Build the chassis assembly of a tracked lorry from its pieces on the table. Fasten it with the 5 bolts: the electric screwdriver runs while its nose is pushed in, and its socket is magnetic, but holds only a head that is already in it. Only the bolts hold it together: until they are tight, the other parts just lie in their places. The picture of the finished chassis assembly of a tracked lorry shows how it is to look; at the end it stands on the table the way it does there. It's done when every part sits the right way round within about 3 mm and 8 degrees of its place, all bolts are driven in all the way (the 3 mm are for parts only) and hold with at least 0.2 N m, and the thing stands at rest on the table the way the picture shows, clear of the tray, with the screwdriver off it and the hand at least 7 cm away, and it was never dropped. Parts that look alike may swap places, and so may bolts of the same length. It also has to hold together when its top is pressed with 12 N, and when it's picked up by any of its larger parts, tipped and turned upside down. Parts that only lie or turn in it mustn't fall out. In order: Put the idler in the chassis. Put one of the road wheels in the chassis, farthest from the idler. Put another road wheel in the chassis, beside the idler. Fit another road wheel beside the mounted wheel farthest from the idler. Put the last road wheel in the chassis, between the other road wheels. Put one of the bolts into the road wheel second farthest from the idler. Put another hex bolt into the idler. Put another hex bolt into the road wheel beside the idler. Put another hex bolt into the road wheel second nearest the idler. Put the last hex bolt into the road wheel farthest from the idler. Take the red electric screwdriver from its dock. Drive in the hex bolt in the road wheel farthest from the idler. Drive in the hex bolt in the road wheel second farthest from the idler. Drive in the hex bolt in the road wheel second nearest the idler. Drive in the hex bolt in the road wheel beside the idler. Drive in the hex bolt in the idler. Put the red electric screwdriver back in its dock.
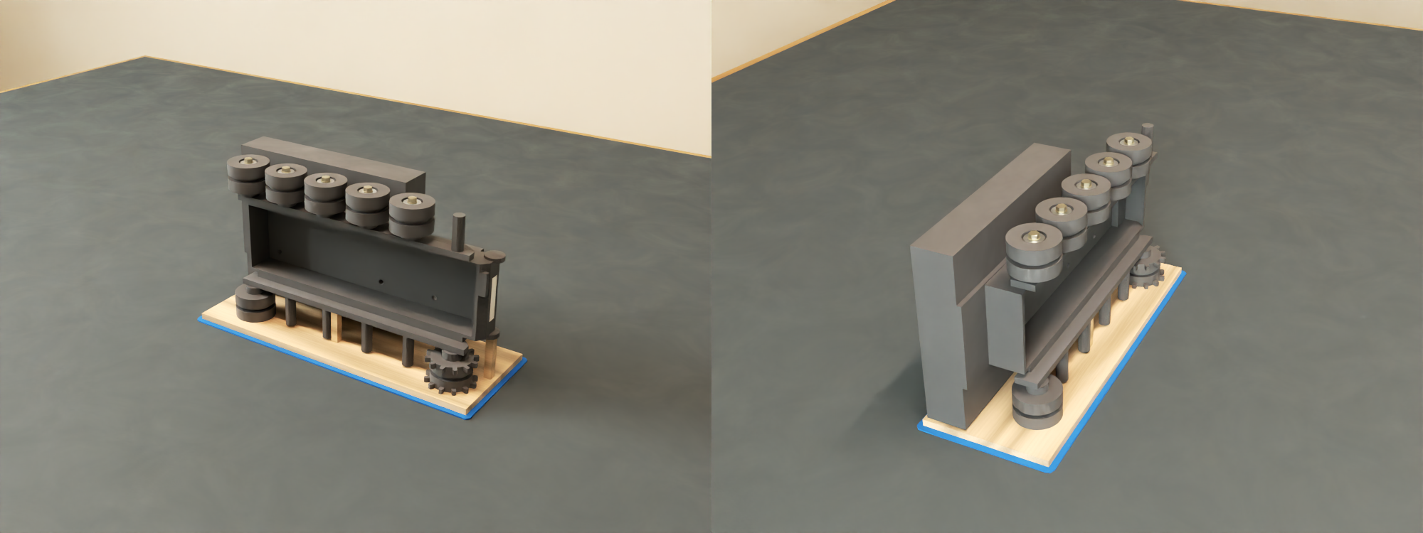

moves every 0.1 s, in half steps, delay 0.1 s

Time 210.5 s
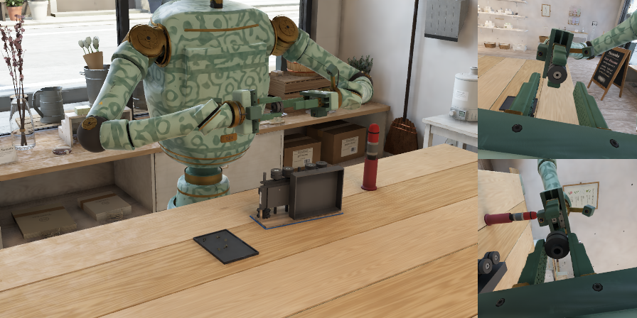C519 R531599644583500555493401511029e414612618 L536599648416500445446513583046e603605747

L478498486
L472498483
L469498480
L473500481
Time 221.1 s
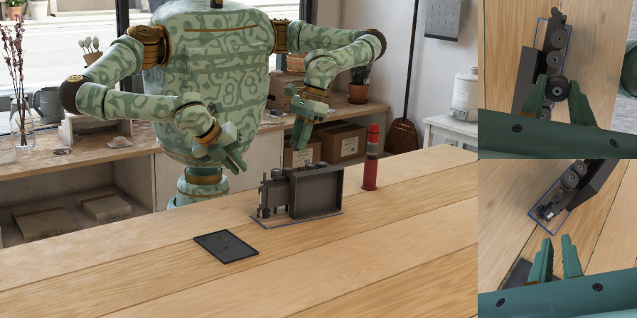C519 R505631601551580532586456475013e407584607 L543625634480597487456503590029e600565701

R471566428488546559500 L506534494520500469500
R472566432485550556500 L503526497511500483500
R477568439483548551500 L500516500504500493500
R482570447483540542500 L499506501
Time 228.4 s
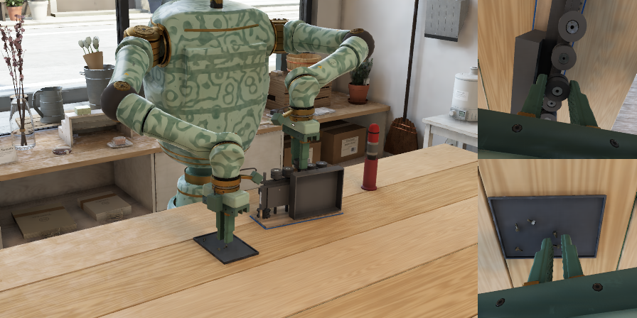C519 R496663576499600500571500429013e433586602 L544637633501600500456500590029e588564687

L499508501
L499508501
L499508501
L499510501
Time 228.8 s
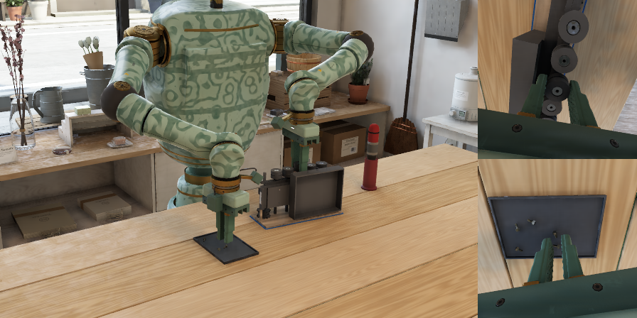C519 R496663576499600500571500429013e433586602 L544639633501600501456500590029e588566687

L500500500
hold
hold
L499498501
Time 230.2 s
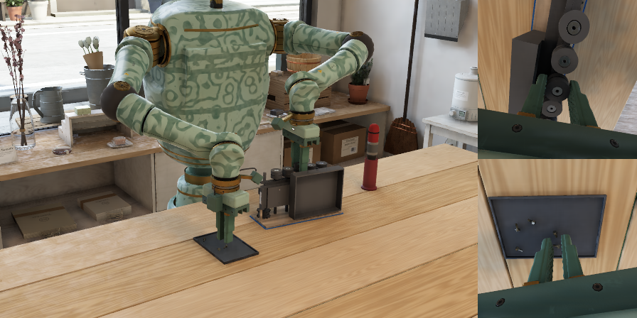C519 R496663576499600500571500429013e433586602 L545639633501600501456500590029e588566687

L499502504
L496502504
L494502503
L496502501
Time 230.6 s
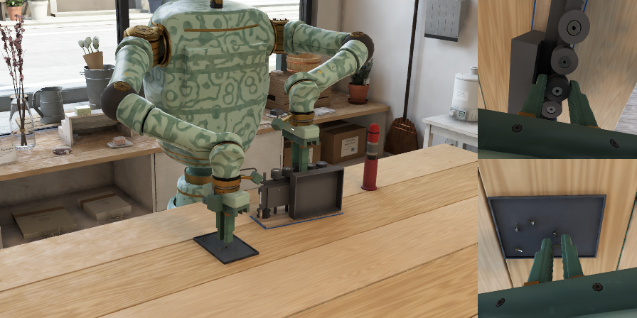C519 R496663575499600500571501429013e433586602 L544640633501600500456500590029e588566687

L494500500
L496500499
L497500497
L499502499
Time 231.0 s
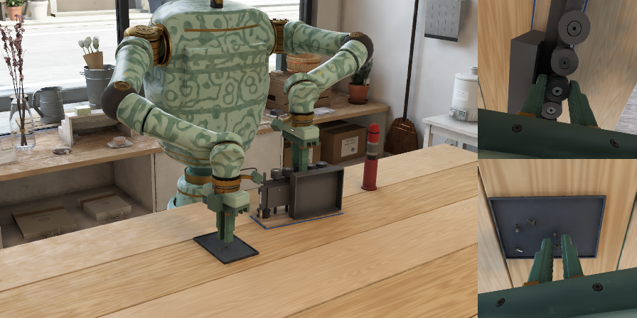C519 R497663576499600500571500429013e433586602 L544640633501600501456500590029e588566687

L499502501
hold
L499500501
L499500501
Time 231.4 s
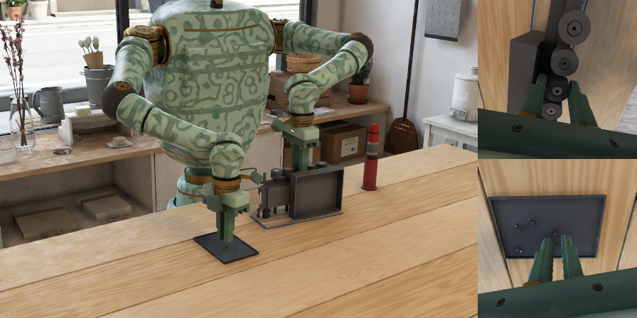C519 R496663576499600500571501429013e433586602 L544641633501600501456500590029e588567687

L499502501
L499504501
hold
hold
hold
L499502501
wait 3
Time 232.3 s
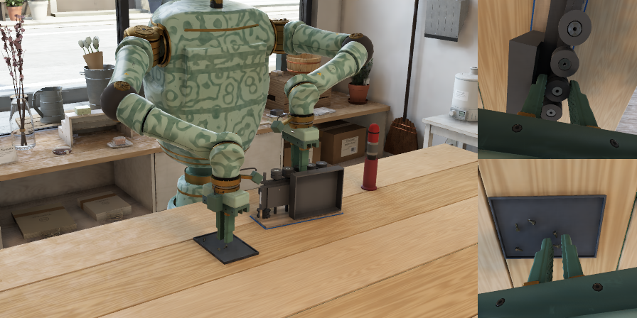C519 R496663576499600500571500429013e433586602 L544641633501600501456500590029e588567687

Le504524504
hold
hold
hold
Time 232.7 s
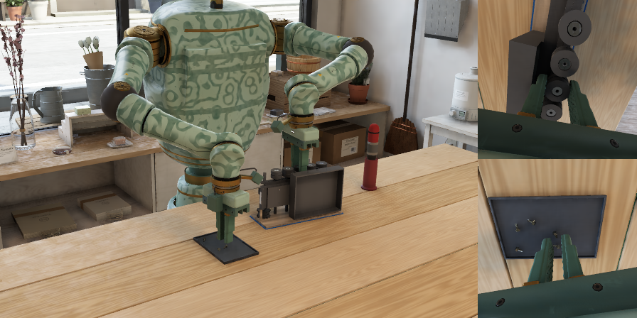C519 R497663576499600500571501429013e433587602 L544641633501600501456500590029e588570687

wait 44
R501502504500498500500
R504504507500496500500
R506506509500496500500
R503506509
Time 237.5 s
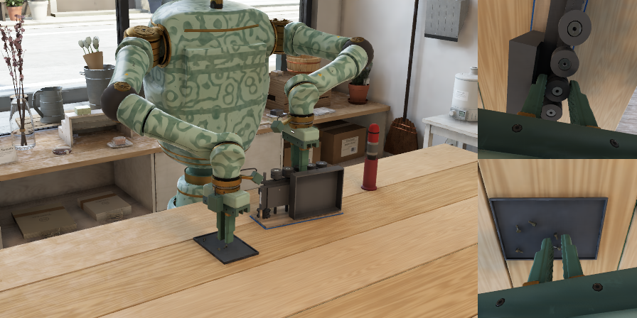C519 R497664576499600500572501431013e433587602 L544641633501600501456500590029e588570687

R503508509
R504508507
R503508506
R501508504
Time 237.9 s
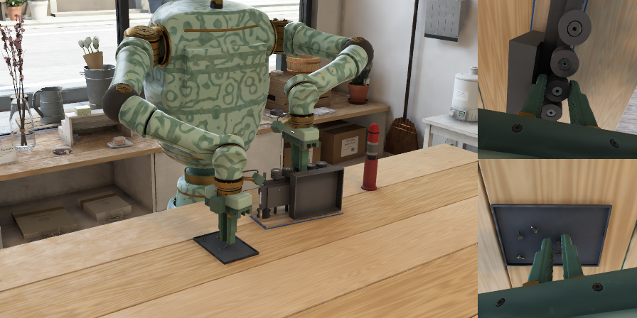C519 R498666578499600500572501431013e434588603 L544641633501600501456500590029e588570687

R501508504
R501508501
R501508501
R501506501
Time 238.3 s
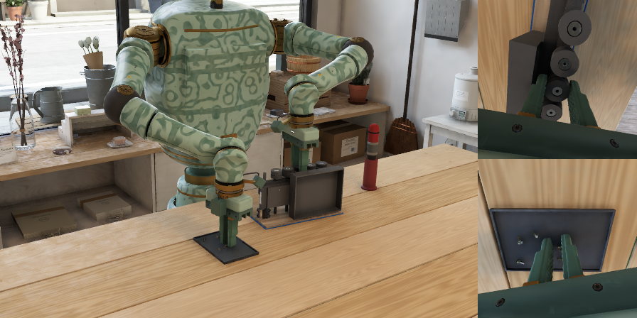C519 R498668579499600500572501431013e435589603 L544641633501600501456500590029e588570687

R500506500
R500508500
R500506500
R500500500 L500500500
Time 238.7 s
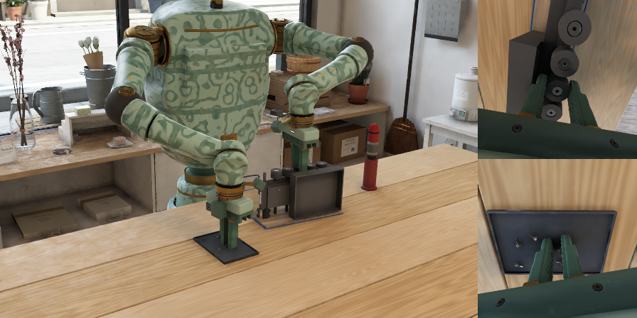C519 R499669579499600500572500431012e435590603 L544641633501600500456500590029e588570687

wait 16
R500500500500500500487
hold
hold
hold
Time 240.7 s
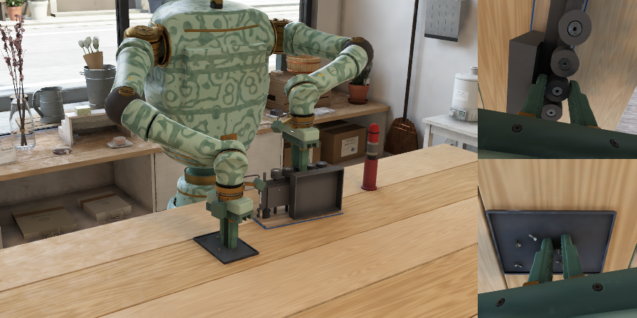C519 R499669578499600500572501431013e435590603 L544641633501600501456500590029e588570687

hold
hold
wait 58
L499500501500500500514
L499500501500500500508
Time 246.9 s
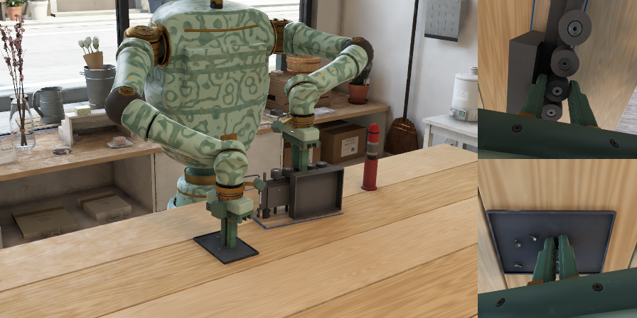C519 R499669578499600500572501431006e436590603 L544641633501600501456500590029e588570687

hold
L500498500
R499498501
R499490501 L500494500
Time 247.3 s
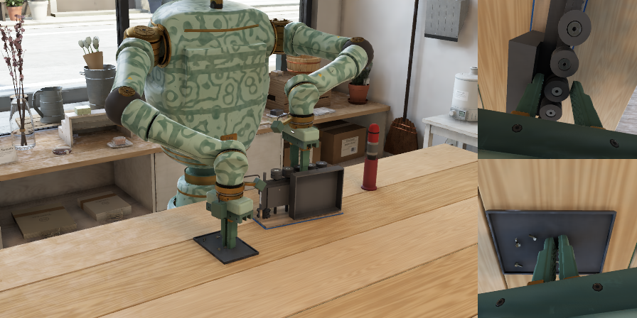C519 R499669578499600500572501431006e435590603 L544641633501600501456500590037e588570687

R501478501501500496500 L500486500
R508462509506504486500 L500476500
R514446517513508476500 L501470501
R525432529520514463500 L504460507500496500500
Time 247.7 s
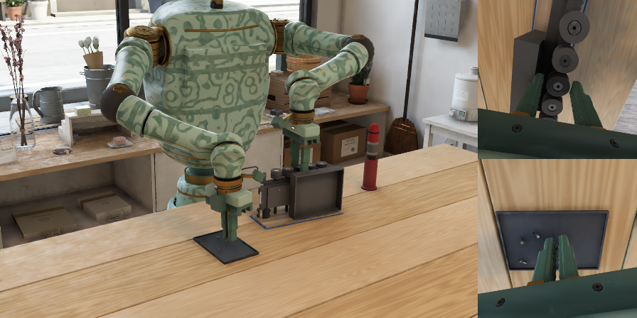C519 R500661580509600504570497429006e430587602 L545637633501600501456500590037e589567688

R536424543527516451500 L514454514500492500500
R548426557533518442500 L534450526500482500500
R559430566537518441500 L551450537500472500500
R563434573540518441500 L566452550500464500500
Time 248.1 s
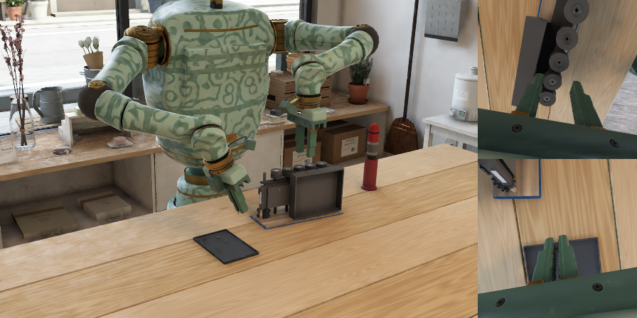C519 R509647590543588519559489420006e420586604 L550627636501600500447500585037e592561691

R561438577542516440500 L576456560500458500519
R560444578543514441500 L580462564503456500500
R561450577542512445500 L583468564503454500500
R561456574537510455500 L586472565503454500500
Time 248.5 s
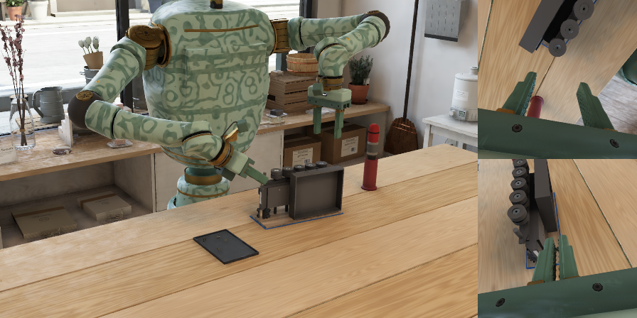C519 R524633608579549536544494410006e412597610 L568618651501600500421500561056e605552712

R561464574530508465500 L587474566501454499500
R561478577519504476500 L586480567501454499500
R560490576509502486500 L584484569501456501500
R555500564 L581490566501460501500
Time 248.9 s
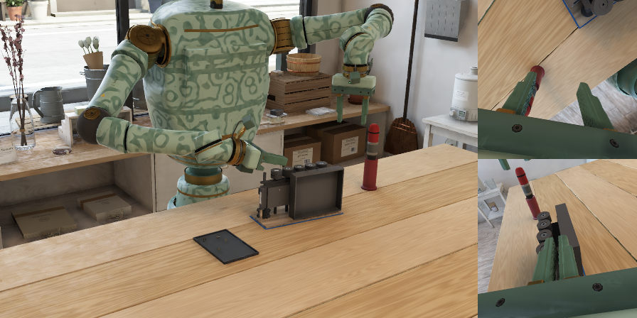C519 R535628622588528539541500409006e415605613 L585613663500600500406500535056e610550728

R546508553 L577496562501466499500
R534512537 L565504549501476499500
R522514526 L551510537501486499500
R514512514 L531510526501492499500
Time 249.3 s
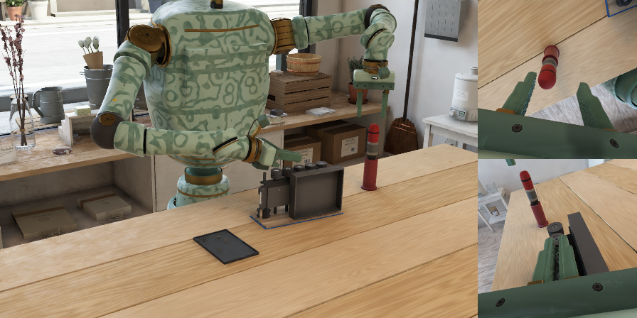C519 R545630633588527539540500408006e425608613 L601614676500600500401500513056e613552747

R507508507 L514508514
R500504503
L501502501
hold
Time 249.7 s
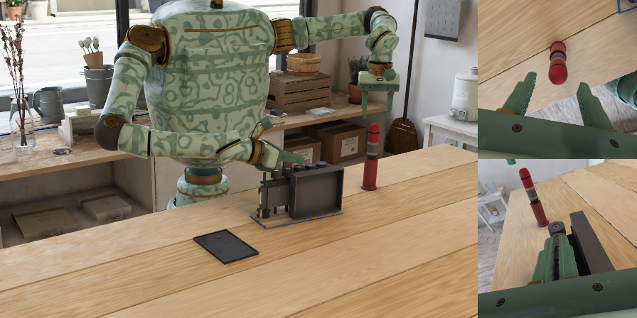C519 R546632634588527539540500408006e426609613 L603615678500600501401500511056e613553749

hold
hold
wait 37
R500502500
R501506501
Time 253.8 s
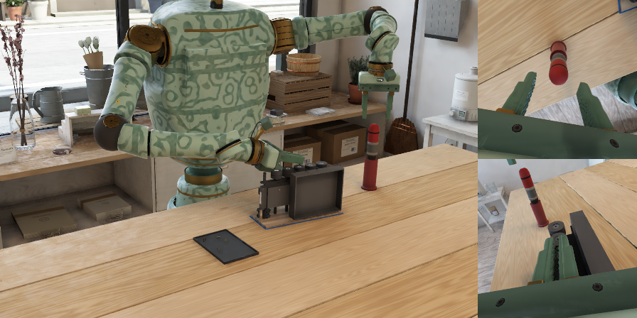C519 R546632634588527539540500408006e426609613 L603615678500600501401500511056e613553749

R501508501
R500508500
R497506500
hold
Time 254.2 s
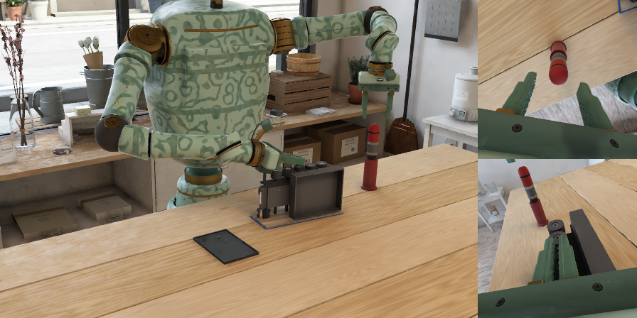C519 R546633634588527539540500408006e426610614 L603615678500600501401500511056e613553749

R500506500
hold
R499504501
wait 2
R497502500
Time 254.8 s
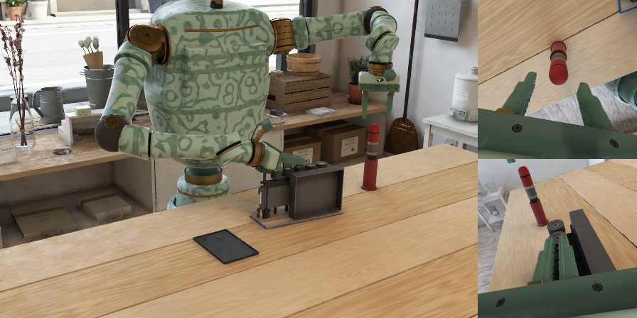C519 R546633634588527539540500408006e426610614 L603615678500600501401500511056e613553749

hold
hold
R497504500
hold
hold
hold
R499502501
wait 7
R499502499
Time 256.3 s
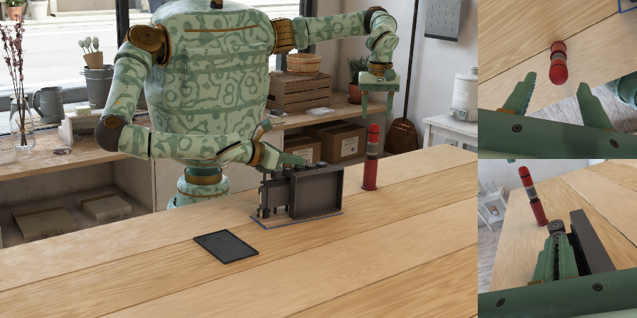C519 R546633634588527539540500408006e426610614 L603615678500600501401500511056e613553749

hold
R500502500
hold
R500502503
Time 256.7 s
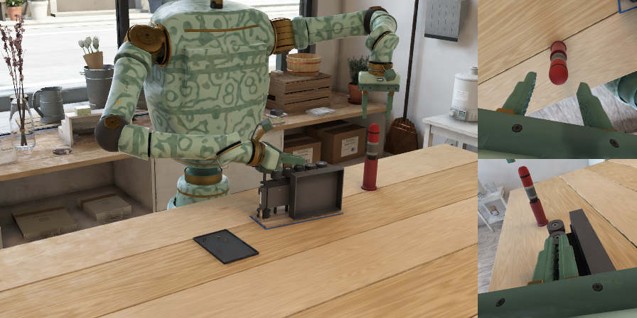C519 R546633634588527539540500408006e426610614 L603615678500600501401500511056e613553749

hold
hold
R497502503
R496502501
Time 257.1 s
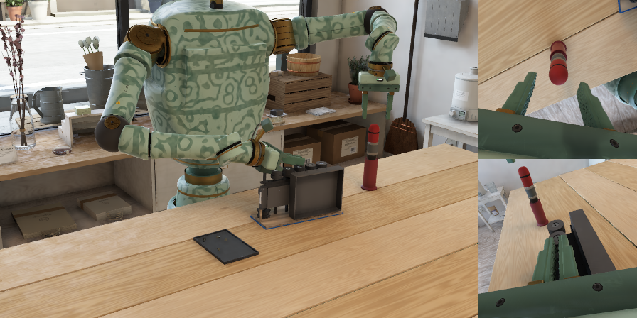C519 R546633634588527539540500408006e426610614 L603615678500600501401500511056e613553749

hold
hold
R497500497
R497502497
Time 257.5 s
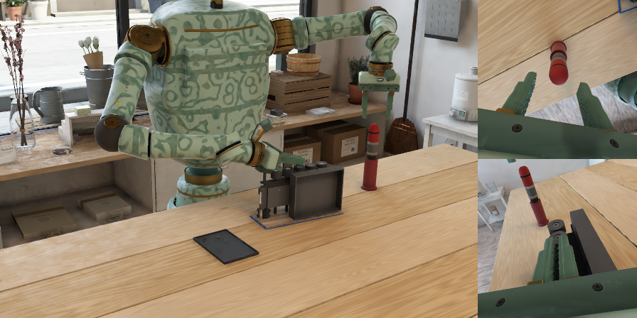C519 R546633634588527539540500409006e426610614 L603615678500600501401500511056e613553749

R499502499
hold
R500500500
hold
R500502500
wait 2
R499500501
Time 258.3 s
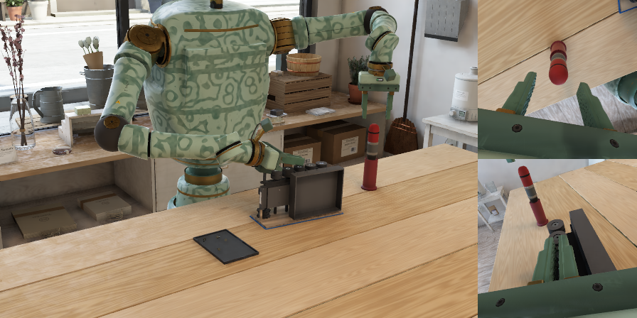C519 R546633634588527539540500408006e426609613 L603615678500600501401500511056e613553749

hold
hold
L499498501
hold
R500500500
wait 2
R501500499
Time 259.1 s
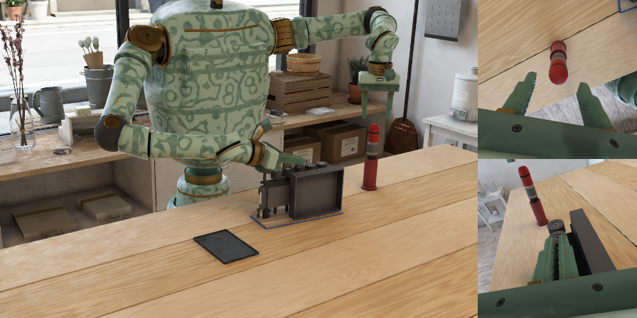C519 R546633634588527539540500408006e426609613 L603615678500600501401500511056e613553749

hold
R503502500
R501502501
R503500503
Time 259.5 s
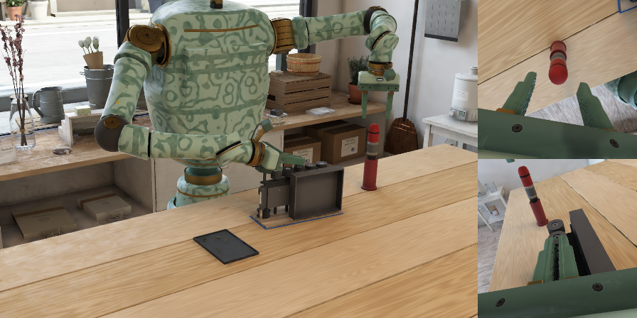C519 R546633634588527539540500408006e426609613 L603615678500600501401500511056e613553749

R501500504
hold
R499500504
hold
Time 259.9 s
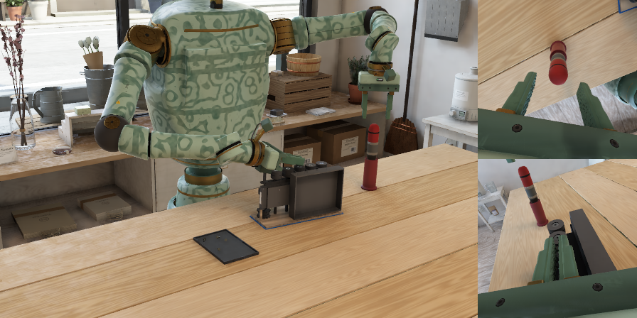C519 R546633634588527539540500408006e426609613 L603615678500600501401500511056e613553749

R497502500
hold
R497502497
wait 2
R499502496
hold
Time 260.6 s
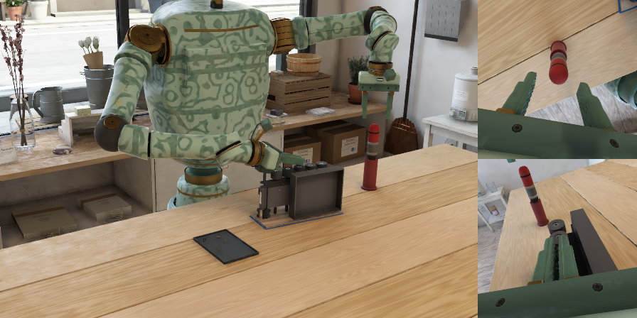C519 R546633634588527539540500408006e426609614 L603615678500600501401500511056e613553749

R500500497
hold
R500500500
hold
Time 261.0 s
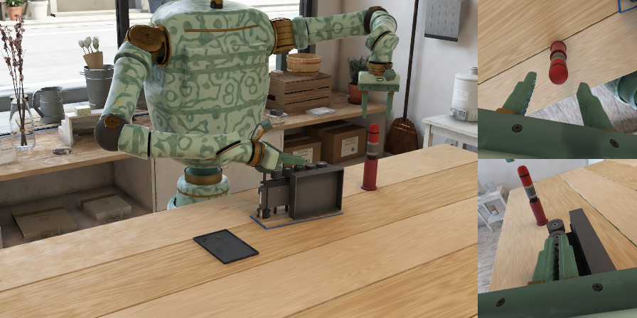C519 R546633634588528539540500408006e426609613 L603615678500600501401500511056e613553749

hold
R499500501501500499500
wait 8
R500498500
R501500499
hold
R503500500
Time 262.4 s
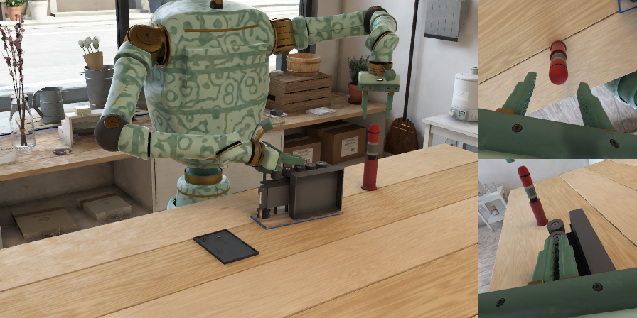C519 R546633633588527539540500408006e426609613 L603615678500600501401500511056e613553749

hold
R503500503
hold
R501500504
hold
R499500504
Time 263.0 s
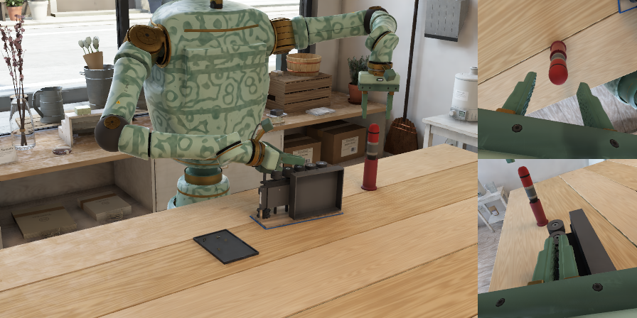C519 R546633634588527539540500408006e426610613 L603615678500600501401500511056e613553749

hold
R496500501
hold
hold
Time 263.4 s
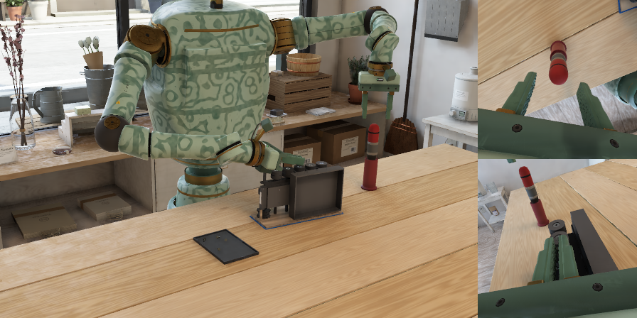C519 R546633634588527539540500408006e426610614 L603615678500600501401500511056e613553749

R496500499
hold
R497502497
R499502496
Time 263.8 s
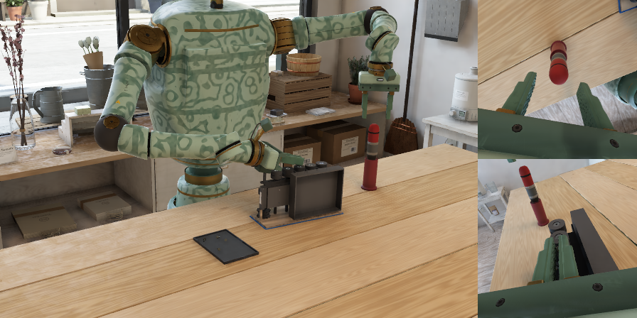C519 R546633634588527539540500408006e425609613 L603615678500600501401500511056e613553749

R499500496
R499500496
R500500497
R500500497
R501500499
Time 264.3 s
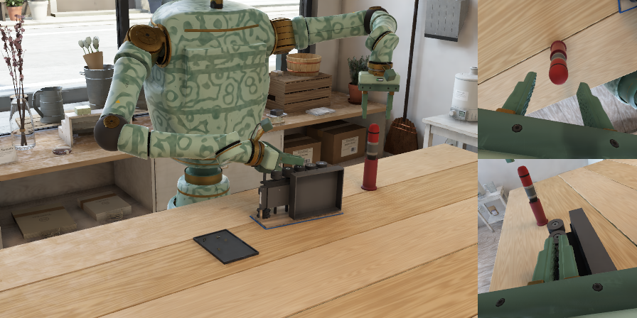C519 R546633633588527538540500408006e426609613 L603615678500600501401500511056e613553749

R501500501
hold
hold
R500498503
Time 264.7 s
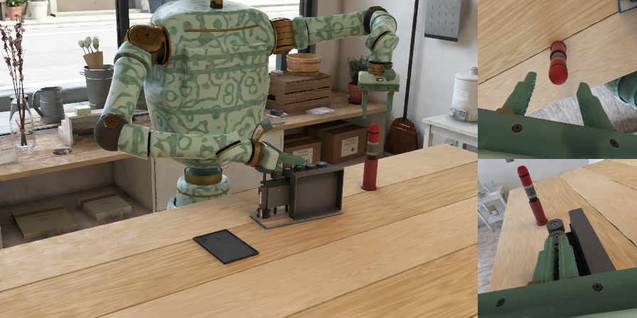C519 R546633633588528538540500408006e426609613 L603615678500600501401500511056e613553749

hold
hold
hold
hold
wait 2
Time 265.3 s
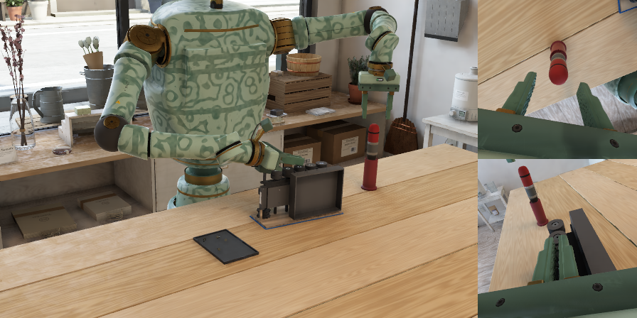C519 R546633634588527539540500408006e426609613 L603615678500600501401500511056e613553749

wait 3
R500502500
hold
hold
R499500501
hold
R501500501
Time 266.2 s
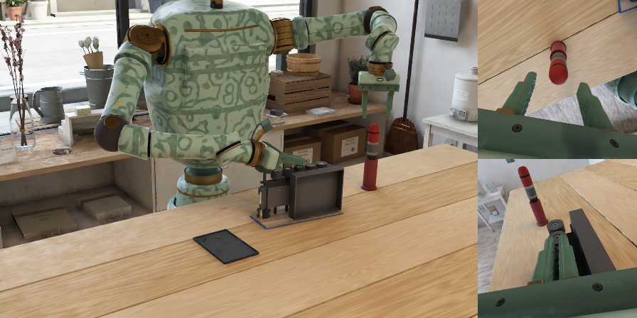C519 R546633634588527539540500408006e426609613 L603615678500600501401500511056e613553749

R500500500
R499500499
hold
R496500501
hold
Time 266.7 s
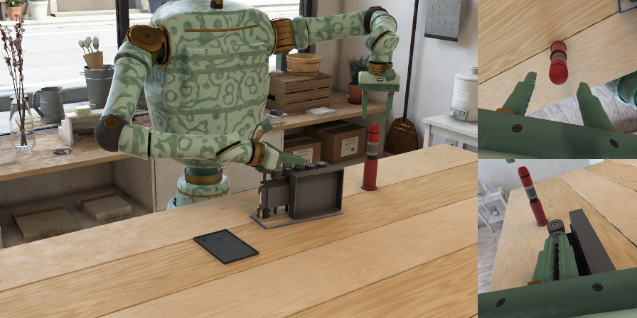C519 R546633634588527539540500408006e426610614 L603615678500600501401500511056e613553749

R496502501
R497500503
R500500503
hold
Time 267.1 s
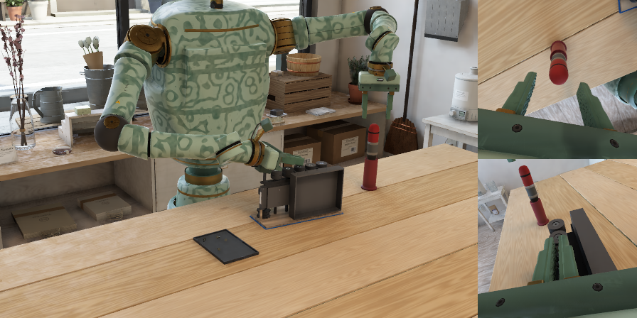C519 R546633634588527539540500409006e426609613 L603615678500600501401500511056e613553749

R501500501
R503500500
R506500500
R504502499
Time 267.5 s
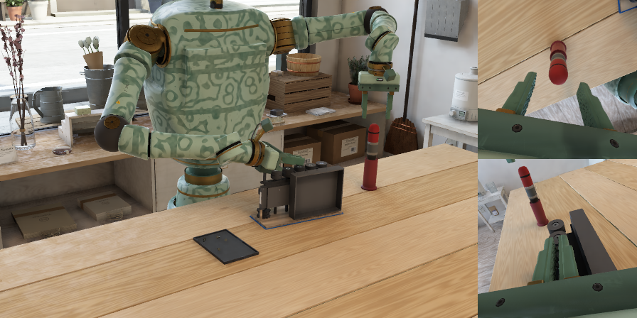C519 R546633634588527539540500408006e426609613 L603615678500600501401500511056e613553749

R500502497
R496500496
R494500497
R494502497
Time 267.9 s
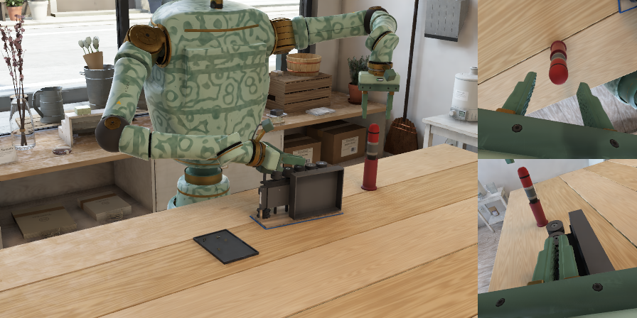C519 R547633633588527539540500408006e426610614 L603615678500600501401500511056e613553749

R493502499
R493500499
R492500500
hold
